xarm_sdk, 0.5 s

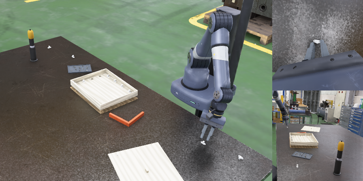R 392 332 40, 28 -3 -96, 44 -88 16, 19. Base. Camera 1514 964 1062, -60 -60 -54, -73 68 5
arm.set_servo_cartesian([392.1, 332.2, 39.9, 170.4, -13.6, 29.0])
arm.set_gripper_position(149)
base.move(0.0, 0.0, 0.0)

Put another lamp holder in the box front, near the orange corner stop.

arm.set_servo_cartesian([394.6, 333.3, 38.4, 170.8, -3.3, 58.2])
base.move(0.0, 0.1, 0.0)
